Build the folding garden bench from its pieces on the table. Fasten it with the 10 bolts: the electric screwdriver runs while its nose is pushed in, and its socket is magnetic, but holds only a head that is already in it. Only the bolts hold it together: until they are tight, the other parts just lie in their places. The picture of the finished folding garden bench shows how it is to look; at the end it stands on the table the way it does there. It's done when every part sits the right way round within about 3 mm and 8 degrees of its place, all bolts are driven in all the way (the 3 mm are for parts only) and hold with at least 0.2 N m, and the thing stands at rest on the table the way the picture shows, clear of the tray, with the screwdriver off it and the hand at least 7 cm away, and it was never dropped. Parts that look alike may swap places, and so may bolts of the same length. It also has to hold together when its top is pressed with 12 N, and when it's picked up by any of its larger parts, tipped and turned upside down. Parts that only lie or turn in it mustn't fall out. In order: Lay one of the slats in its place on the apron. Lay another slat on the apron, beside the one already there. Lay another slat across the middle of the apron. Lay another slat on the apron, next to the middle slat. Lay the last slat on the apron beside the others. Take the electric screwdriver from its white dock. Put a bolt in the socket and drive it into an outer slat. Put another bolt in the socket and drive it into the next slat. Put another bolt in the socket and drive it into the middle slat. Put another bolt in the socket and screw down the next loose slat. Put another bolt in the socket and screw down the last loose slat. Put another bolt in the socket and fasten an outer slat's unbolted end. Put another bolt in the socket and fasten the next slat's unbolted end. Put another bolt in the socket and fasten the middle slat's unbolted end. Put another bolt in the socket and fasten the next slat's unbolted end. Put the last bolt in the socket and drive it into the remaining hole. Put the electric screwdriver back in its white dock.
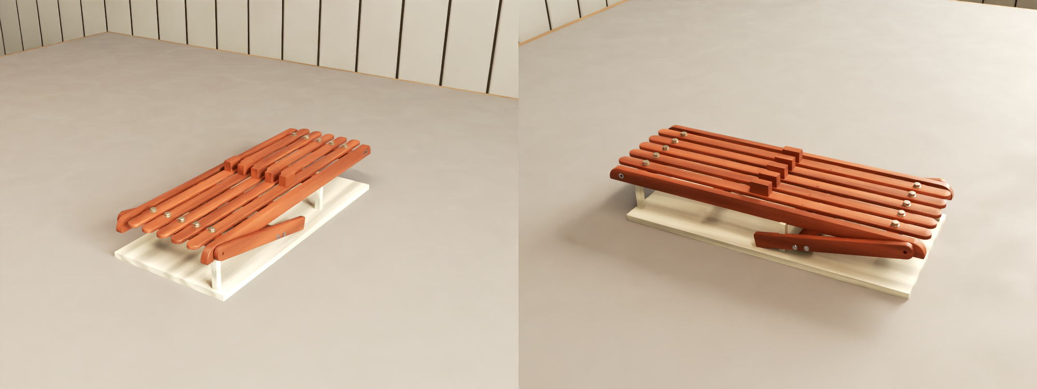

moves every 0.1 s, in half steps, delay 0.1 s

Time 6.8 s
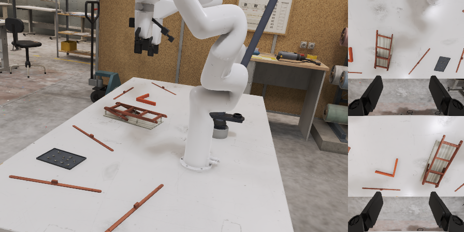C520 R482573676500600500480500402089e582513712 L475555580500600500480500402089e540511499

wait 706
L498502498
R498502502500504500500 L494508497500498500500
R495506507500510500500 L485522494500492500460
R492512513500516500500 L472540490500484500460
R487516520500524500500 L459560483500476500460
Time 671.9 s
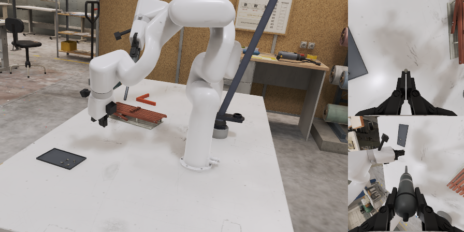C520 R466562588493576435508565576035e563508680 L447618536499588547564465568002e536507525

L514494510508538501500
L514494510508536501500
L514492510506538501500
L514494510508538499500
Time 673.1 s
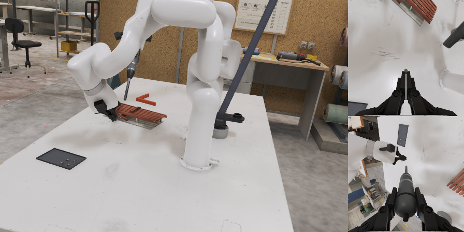C520 R466562588493576435508565576035e563508680 L455614542540580544590458496002e521509522

L512492511507538495500
L510492511505538495500
L510492511505538495500
L507490509503536494500
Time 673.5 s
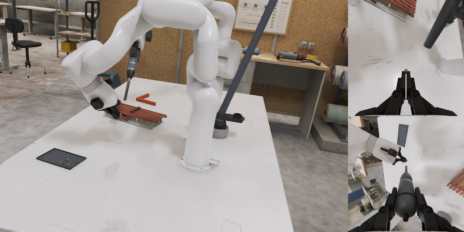C520 R466562588493576435508565576035e563508680 L458612544553577535584456469002e516511522

L507490509503538494500
L505488509503536494500
L505486509503532494500
L504486512503526495500
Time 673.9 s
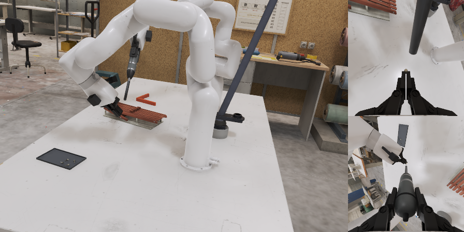C520 R466562588493576435508565576035e563508680 L459609546565573520569453445002e511513523

L504486512501516496500
L503488510500508498500
L501492508
L499496504
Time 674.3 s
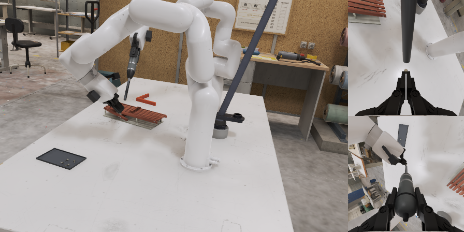C520 R466562588493576435508565576035e563508680 L460607548568572515564453439002e510513524

hold
hold
hold
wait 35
L502496502501494506500
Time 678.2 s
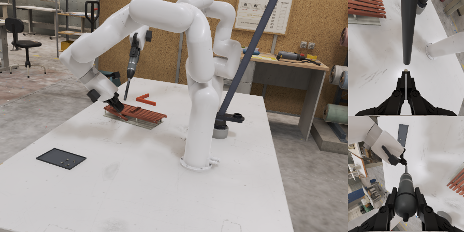C520 R466562588493576435508565576035e563508680 L460607548568572515564453439002e510513524

L503488506502482514500
L503484508501474522500
L505486507501470524500
L507486507501470524500
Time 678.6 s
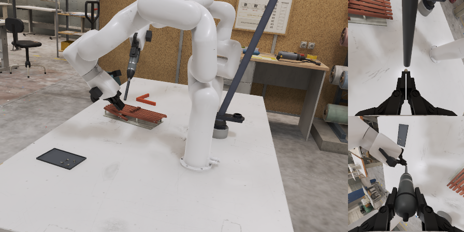C520 R466562588493576435508565576035e563508680 L460604550557579524576461448002e522509525

L505486505503470524500
L505486505502478518500
L503490504
L501492506
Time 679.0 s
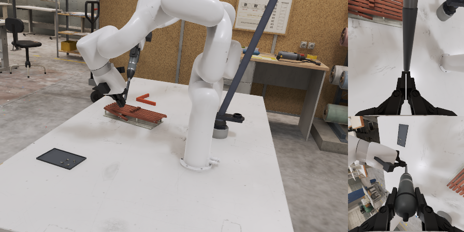C520 R466562588493576435508565576035e563508680 L461601551540585534589473463002e535507526

L501494506500500500500
hold
hold
hold
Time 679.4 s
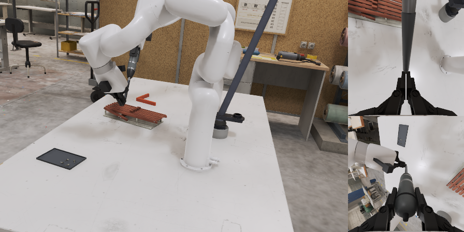C520 R466562589493576435508565576035e563508680 L461601551539586534589473463002e535507526

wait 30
L498500502
L498502502
hold
L500500500
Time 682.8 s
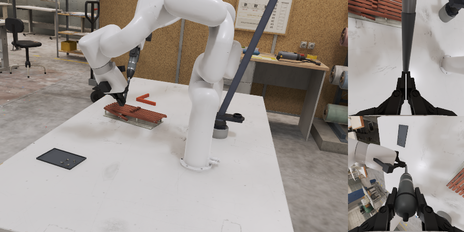C520 R466562589493576436508565576035e563508680 L461601551539586534589473463001e535507526

hold
L500498500
L500496500
L500496502
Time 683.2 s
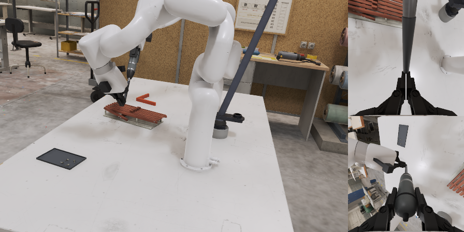C520 R466562588493576435508565576035e563508680 L461601551539585534589473463001e535507526

L500496502
hold
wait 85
L498498500500500500514
L500500500500500500504
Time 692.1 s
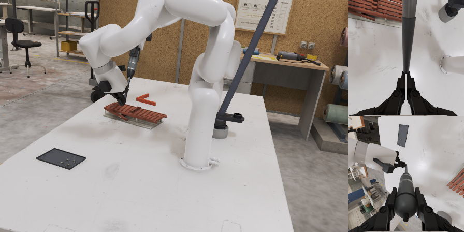C520 R466562588493576435508565575035e563508680 L461601552539586533589473463001e535507526

L500500502
R498492502
R499488504
R502486512502500500500
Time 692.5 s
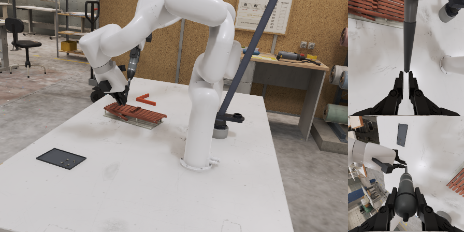C520 R467562588493576436508565576035e563508680 L461601552539586533589473463010e535507526

R509484521508500499500
R520484528514500498500 L500504498
R533492532522500499500 L499506496
R545506534530500496500 L498516502502502500500
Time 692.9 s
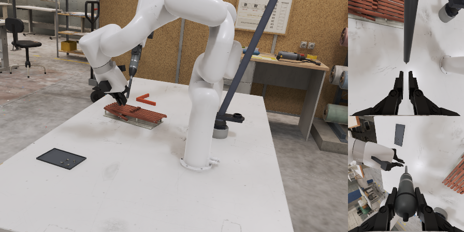C520 R470560593494581442509558581035e566507683 L461601552539586533589473463010e535507526

R551514533534500495500 L495528511504504501510
R553524531538500495500 L494538533508506503500
R552530527538500495500 L492536558511508505500
R552534525538500495500 L491532582513510504500
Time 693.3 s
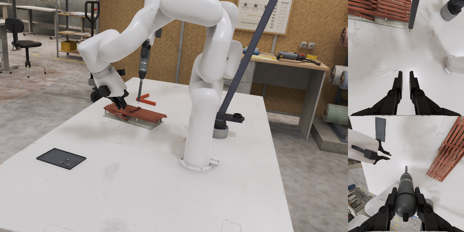C520 R480564600496593465510535593035e569507685 L460607556539585536588476459020e530508526

R550540524538500495500 L491526600515512504500
R543542518534498495500 L490516606515512504500
R534544514528498496500 L493514612515512504500
R521540509522500497500 L493512610514510502500
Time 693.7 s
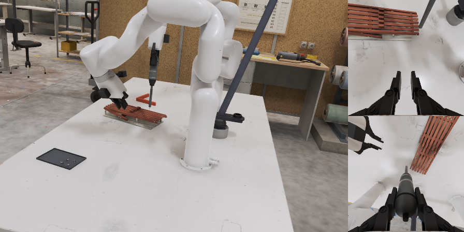C520 R489572605499599490511511599035e569507683 L458612577542582540584482449020e521509528

R513534506514500498500 L493512614514510502500
R506522501506500499500 L491512610515510504500
R500510500502500500500 L493512612517510504500
L493516614516512502500
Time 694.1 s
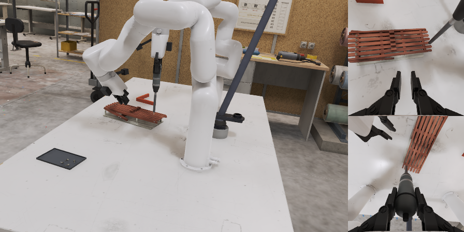C520 R492579606500600498511501599035e567507681 L456615604544577546579490440020e510513532

L494522608514510502500
L495534600514510502500
L497540585514510500500e440542520
L499544565512508500500
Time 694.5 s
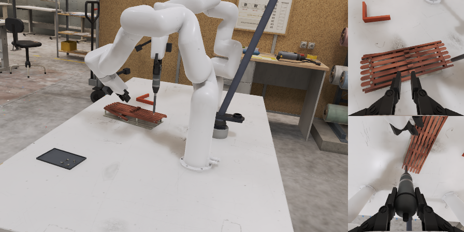C520 R492579606500600499511501599035e567507681 L455622624548572550574497433020e497522538

L499540540508504501500
L497528521
L499518506
L498508502
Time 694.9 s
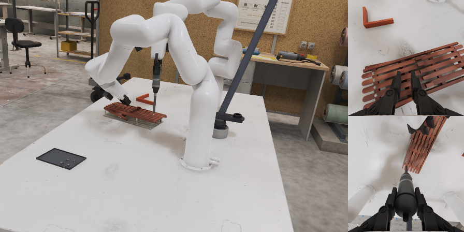C520 R492579606500600499511501599035e567507681 L455628630549571551573499431020e492526540

L500512500
L500514500
L500512498
L498510498
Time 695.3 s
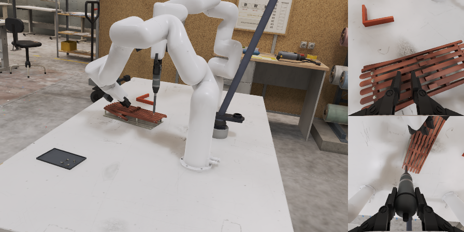C520 R492579606500600499511501599035e567507681 L455631630549571551573499431020e491527540

L500508498
L502510498
L503510495
L505512495
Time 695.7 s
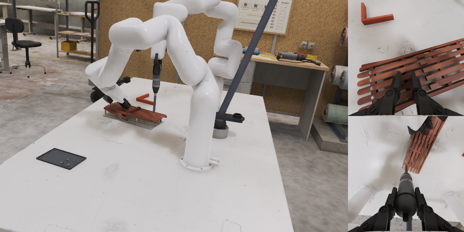C520 R492579606500600499511501599035e567507681 L455632630549571551573500431020e490528540

hold
hold
hold
hold
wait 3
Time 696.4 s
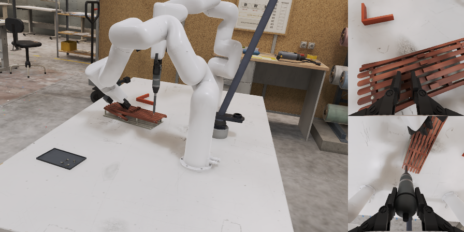C520 R492579606500600499511501599035e567507681 L455632630548571552573500431020e490528540

hold
hold
hold
hold
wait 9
